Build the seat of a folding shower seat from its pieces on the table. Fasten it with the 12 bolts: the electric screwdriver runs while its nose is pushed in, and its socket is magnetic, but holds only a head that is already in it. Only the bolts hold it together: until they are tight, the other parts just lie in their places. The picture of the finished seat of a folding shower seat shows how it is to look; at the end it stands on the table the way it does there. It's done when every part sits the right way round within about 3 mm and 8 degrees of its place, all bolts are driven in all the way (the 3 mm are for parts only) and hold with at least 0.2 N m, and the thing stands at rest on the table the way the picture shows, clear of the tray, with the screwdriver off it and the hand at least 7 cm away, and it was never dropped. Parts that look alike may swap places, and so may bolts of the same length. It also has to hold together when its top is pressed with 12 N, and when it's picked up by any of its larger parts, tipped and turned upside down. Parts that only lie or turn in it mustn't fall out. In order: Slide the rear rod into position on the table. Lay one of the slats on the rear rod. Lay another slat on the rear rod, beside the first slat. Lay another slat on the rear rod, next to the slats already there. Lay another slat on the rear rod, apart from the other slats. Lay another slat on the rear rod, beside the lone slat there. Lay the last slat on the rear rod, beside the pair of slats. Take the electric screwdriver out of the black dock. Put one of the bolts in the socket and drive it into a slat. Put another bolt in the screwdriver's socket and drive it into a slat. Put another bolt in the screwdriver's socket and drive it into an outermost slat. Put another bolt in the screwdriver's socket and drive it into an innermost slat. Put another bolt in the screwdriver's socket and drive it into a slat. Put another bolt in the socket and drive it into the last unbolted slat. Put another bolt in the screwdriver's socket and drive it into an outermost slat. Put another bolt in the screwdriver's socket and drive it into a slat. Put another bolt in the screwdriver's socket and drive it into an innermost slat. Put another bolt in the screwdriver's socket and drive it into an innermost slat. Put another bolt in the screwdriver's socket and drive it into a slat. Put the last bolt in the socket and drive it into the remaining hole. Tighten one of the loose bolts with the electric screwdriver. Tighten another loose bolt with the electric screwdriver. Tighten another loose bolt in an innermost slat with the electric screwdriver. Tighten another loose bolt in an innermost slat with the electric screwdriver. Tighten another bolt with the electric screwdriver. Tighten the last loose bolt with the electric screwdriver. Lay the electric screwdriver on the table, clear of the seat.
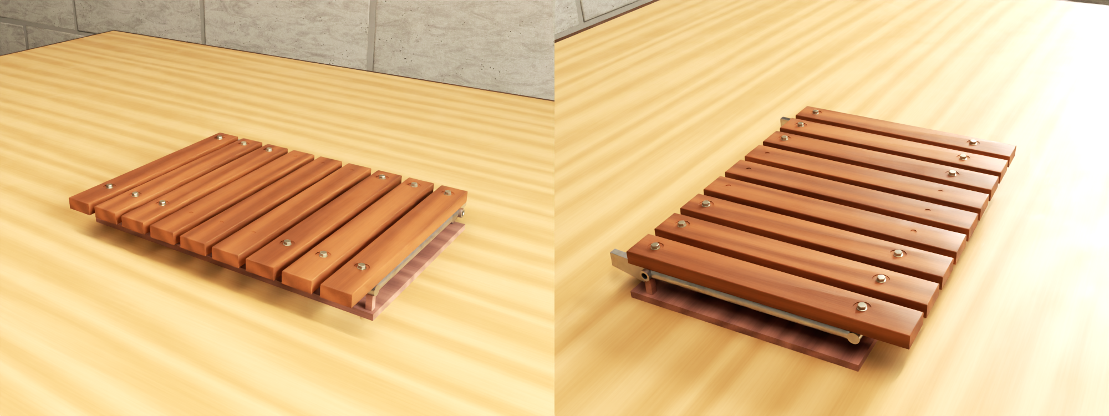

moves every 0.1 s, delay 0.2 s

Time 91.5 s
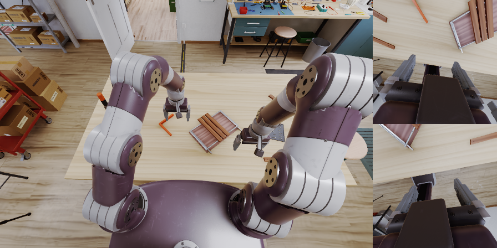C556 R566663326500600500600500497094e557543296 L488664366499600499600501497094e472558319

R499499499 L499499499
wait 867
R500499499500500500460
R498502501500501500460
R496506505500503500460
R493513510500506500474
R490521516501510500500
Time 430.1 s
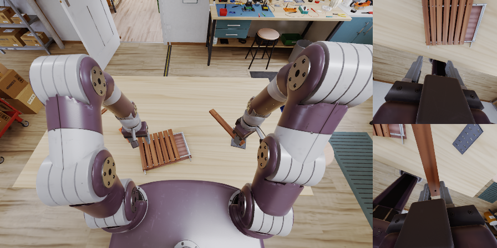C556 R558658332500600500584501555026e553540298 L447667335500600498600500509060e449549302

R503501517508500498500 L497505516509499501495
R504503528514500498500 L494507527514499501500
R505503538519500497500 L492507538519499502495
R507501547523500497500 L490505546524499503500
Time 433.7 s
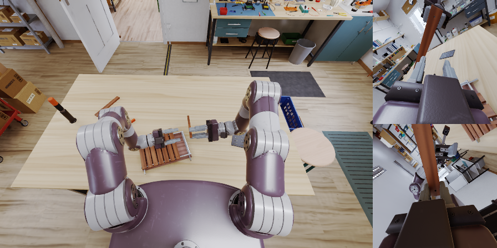C556 R504664342401506485514580441026e559593337 L490684355597501523516570430046e435616329

R502498491492496501500
hold
R500499498
hold
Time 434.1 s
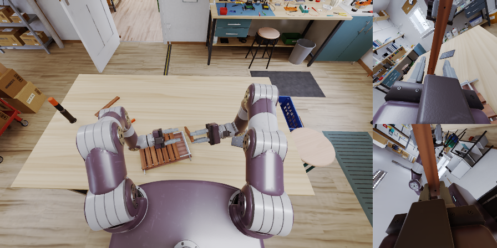C556 R504664338403501478517571431026e559596338 L490684355597501523516570430046e435616329

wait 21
L501500499
L505500501
L510501505501501500500
L517502508501502500500
L520503509500502499500
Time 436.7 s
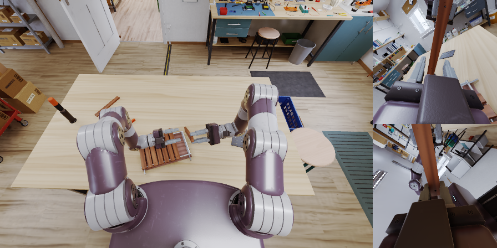C556 R504664338403501478517571432026e560596338 L492684356597501523516570431046e437616330

L518502507
L515501505501500500500
L509500502
L504500500500500500500
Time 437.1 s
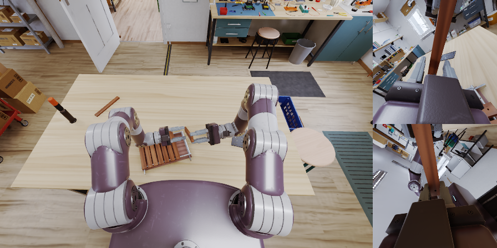C556 R504664338403501478517571432026e559596338 L498685359598500520515570430046e443619331

hold
L500499499
hold
hold
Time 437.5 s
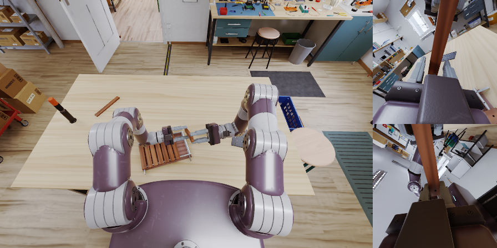C556 R504664338403501478517571432026e559596338 L501686360598500520514571431046e445619332

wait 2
L500499499500500500495
hold
L500499499500500500495
hold
L500499499500500500495
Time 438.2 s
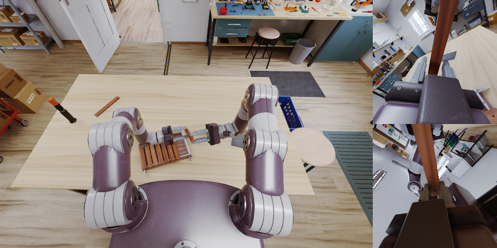C556 R504664338403501478517571432026e559596338 L501686360598500520514571431036e445619332

hold
L500499499500500500495
hold
R500499499500499500500 L500499499500500500495
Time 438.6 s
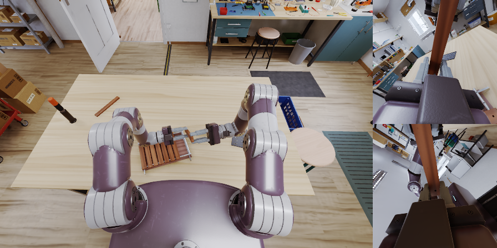C556 R504664338403501478517571432026e559596338 L501686360598500520514570430027e445619332

hold
L500499499500500500495
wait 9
R500500498500500500518
hold
hold
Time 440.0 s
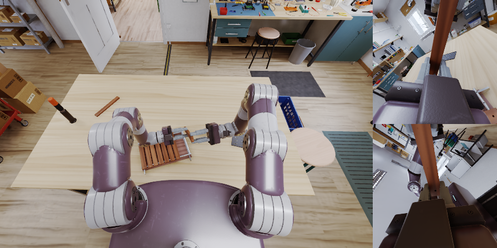C556 R504664338403501477517571432026e559596338 L501686360598500520515570431026e445619332

hold
L500499499500500500500
L500499499
hold
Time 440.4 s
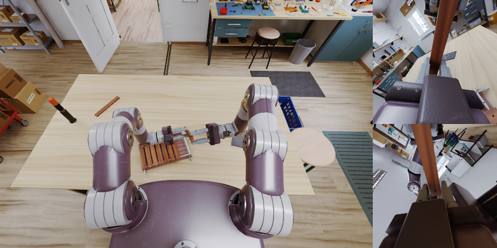C556 R504664338403501477517571432044e559596338 L501686360598500520514570431026e445619332

R503499500
R509499501500500500506
R515499504501501500500 L499499498
R518500508504503499510 L496499498
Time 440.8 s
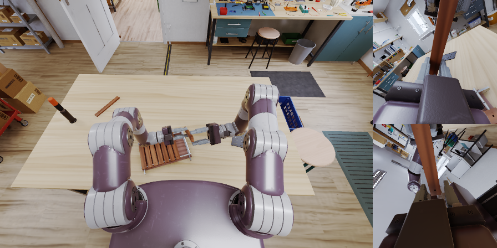C556 R506664338403501477517571432050e561596338 L501686360598500520514571431026e445619332

R517501514508505498500 L493500502503499502500
R514500521512509497500 L492501508506496505500
R508499527518513496500 L493502517510493508500
R501497532522517494500 L496503526515490511500
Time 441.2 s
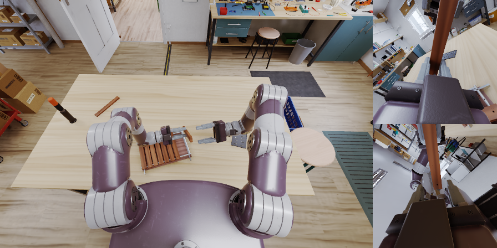C556 R514664345401506486513578439060e567594336 L499686362597503523513574434026e443618332

R499495535524519493500 L499503534518487515500
R501492535525519493500 L502502541520485518500
R504492535525519491500 L501502543521485520500
R508494534524518488500 L499501543521485522500
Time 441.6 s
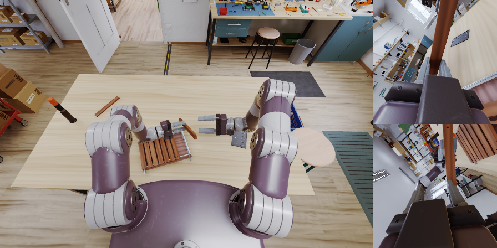C556 R514663359402514512509593463060e568589335 L498688374591513539507589454026e445615332

R513494533523518485500 L495502542519485524500
R517494533522518483500 L492503541517485525500
R521494531520518481500 L488503538514485527500
R524493529518518480500 L484502535512486528500
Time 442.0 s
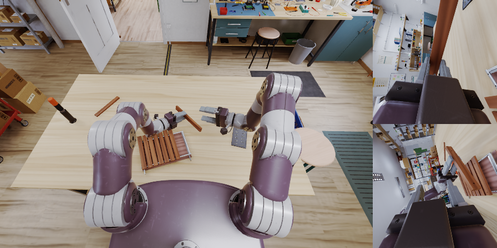C556 R520660376415523548525597498060e566580331 L496690396571527565477596485026e453610331

R527493526517517478500 L481503530510487529500
R531494522515516476500 L478503527507487530500
R535495518512516474500 L478505520502488530500
R538495515510516473500 L480508513498491529500
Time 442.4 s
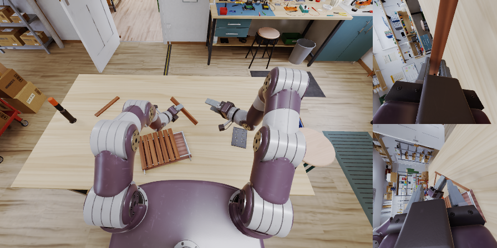C556 R533657388440532573557582511060e564572328 L488691410542541581440579492026e459607330

R540494510507516472500 L487515502491495525500
R542494505504516471500 L494521490483498520500
R542495499501515471500 L502526478476501515500
R542496493498514471500 L510528467471504511500
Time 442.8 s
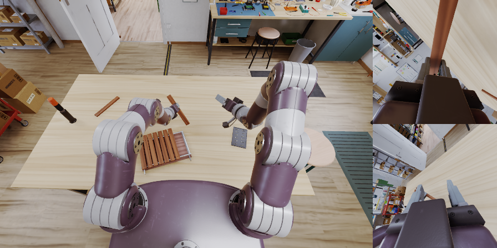C556 R551655393474541587587550502060e562565324 L482698412517562576416549478026e465604330

R537499486493512473500 L511526458468506509500
R530504479487509478500 L509522452467506509500
R520511471482506484500 L506516451469505509500
R509517464478503491500 L504510453471505508500
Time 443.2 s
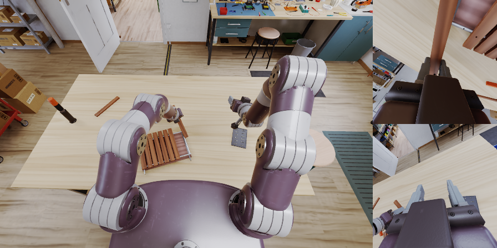C556 R567655388506554584598513485060e559558318 L486710395509592539408523469026e470601331

R498521458474501497500 L501511460475504506500
R489522453472500502500 L500514471481503505500
R485518450472499504500 L499518481489502503500
R486514448473499504500 L500520490495501501500
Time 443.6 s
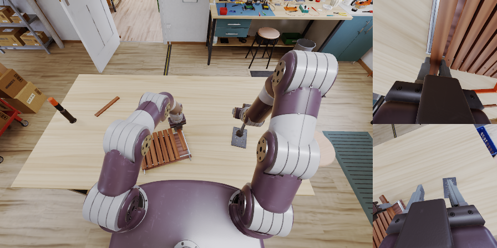C556 R567664370511580559598501481060e557552314 L487715379500600503405501470026e473604333

R486509447474499504500 L500517495
R485505447474499505500 L499512498
R487501451476499504500 L499506499
R490498456480499503500
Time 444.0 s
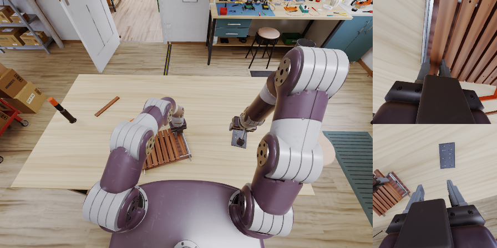C556 R561669348504597525599500483060e555548308 L487723376499600499404499471026e474611334

R493497466484499502500
R495497477489500502500
R497498486494500501500
R498499493
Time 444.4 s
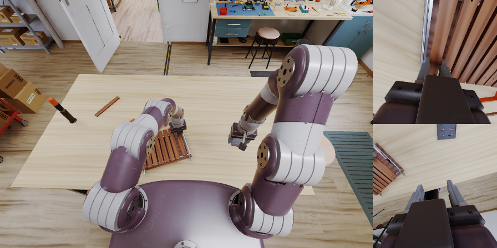C556 R558668333500600502599500484060e554546306 L487723376500600499404499471026e474612334

hold
R499499499499500500500
hold
hold
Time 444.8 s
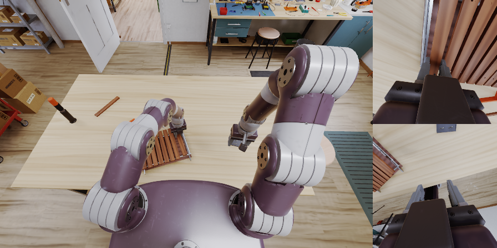C556 R558668332500600499599500484060e554546306 L487723376500600499404499471026e474612334

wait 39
L500501499
L500504499
L501507498
L502510497500500500500
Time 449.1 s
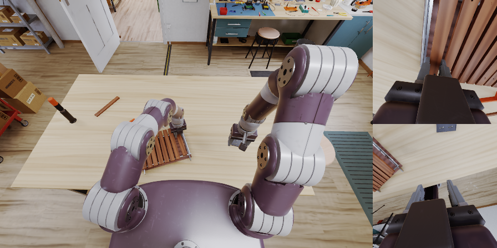C556 R558668332500600499599500484060e554546306 L487724376499600499404499471026e474613334

L502510497
L501508498
L500505499
hold
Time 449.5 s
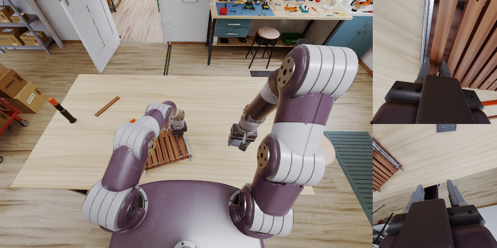C556 R558668332500600499599500484060e554546306 L487729375499600498404499471026e474617334

L499501499
L499501498500500500514
L499501498500500500505
L500500500500500500495
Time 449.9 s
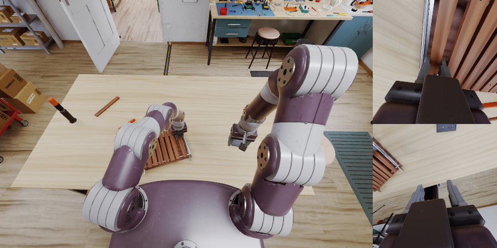C556 R558668332500600499599500484060e554546306 L488730376499600498404499471028e474618334

L500498500500500500495
hold
L499496499
L500493499
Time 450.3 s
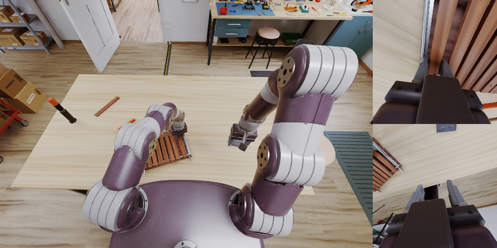C556 R558668332500600499599500484060e554546306 L488730375499600498404499471031e475618334

L500490498500497500500
L501488498500493500500
L504489497500481500500
L507494494500468500500
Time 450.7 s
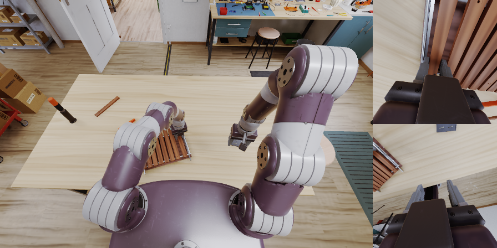C556 R558668332500600499599500484060e554546306 L488727375499600498405499467031e475614334

L509498492500460500500
L510499492500457500540
L510499492500456500540
L509500492500456500540
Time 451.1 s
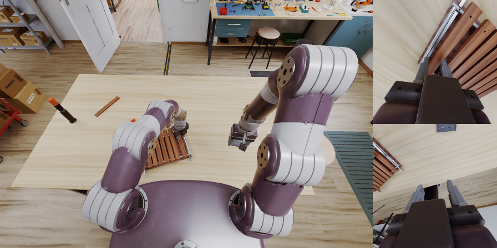C556 R558668332500600499599500484060e554546306 L491725373499600499427499431031e477612333

L508502493500456500531
L508502493500457500500
L507504493500464500500
L506507494500473500500
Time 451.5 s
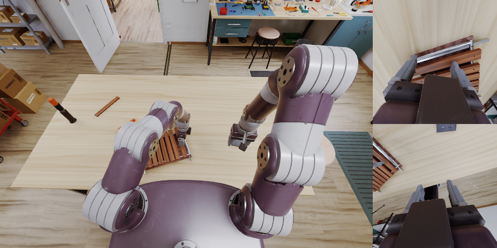C556 R558668332500600499599500484060e554546306 L495725370499600499487499401094e480612332

L502508496500485499500
L498507498500495499500
L495504498
L493501498
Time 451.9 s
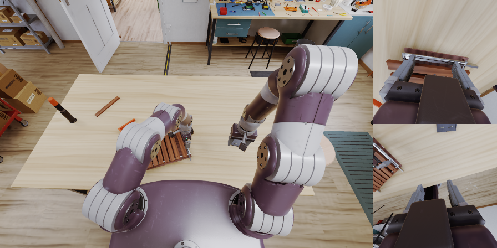C556 R558668332500600499599500484060e553546306 L497729368500600499529499404094e481615331

L493499497
L495499497
L497499498
L498499499
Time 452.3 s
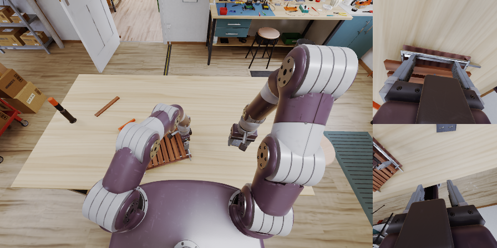C556 R558668332500600499599500484060e554546306 L495729367500600499529499404094e480614331

L498499499
hold
hold
hold
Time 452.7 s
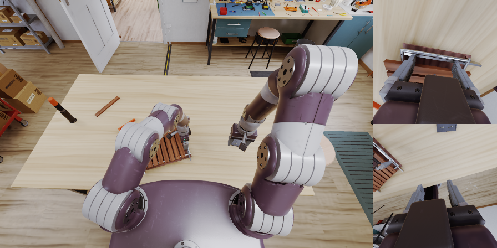C556 R558668332500600499599500484060e554546306 L494729367500600499529499404094e480614331

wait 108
R500495499 L500498500
R500489499 L501496500
R500482499 L502492500
R499477499 L502487499
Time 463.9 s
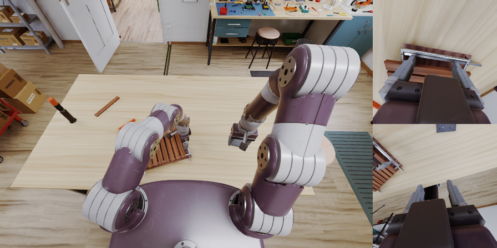C556 R558666332500600499599500484060e553544304 L495729367500600499529499404094e480614331

R499476498 L501481498500499500500
R499477498 L498475497500497500495
R499482499 L493469494500493500500
R499487499 L487466490499490500495
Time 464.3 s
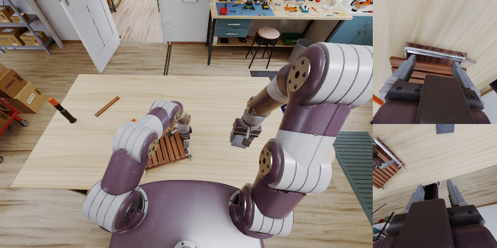C556 R558655332500600499599500484060e552539295 L495721367500600499531499405089e480606331

R499493499 L481466487499487500500
L476467484499484501495
L474466482499482501500
L474465482499481500495
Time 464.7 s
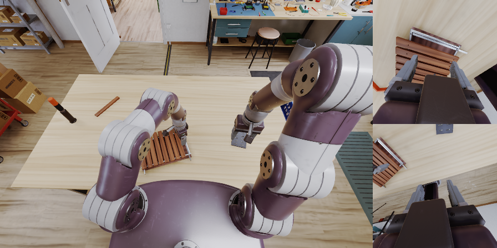C556 R558652332500600499599500484060e552538293 L487706362500600499549499413079e475589327

L474465482499481500500
L473466482499481501495
R500499499501500500500 L473466482499480501500
L473466482499480500495
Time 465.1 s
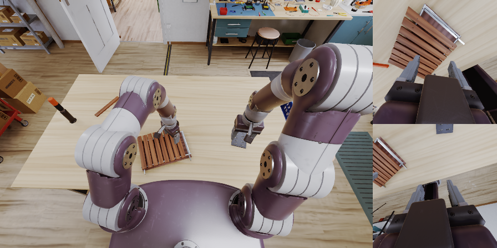C556 R558652332500600499599500484060e552538293 L476691354500600499572499431069e467573320

L473466482499480500500e481472474
L472465482499479501496
L472465481499478501500
L472465480499478500500
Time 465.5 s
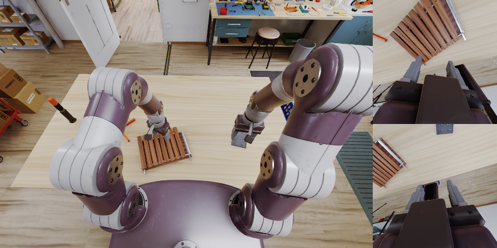C556 R558651332500600500599500484060e552537292 L464675347500600499590499457060e459559309

L472466481499478500500
L472467483499478501500
L476471485499480501500
L481476488499484501500
